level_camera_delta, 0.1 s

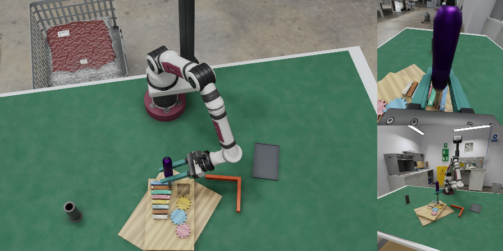R -96 1350 589, -92 35 -16, -17 0 99, 30. Camera 1504, -1 87 50, 100 1 0

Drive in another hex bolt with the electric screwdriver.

R500502500500500500470
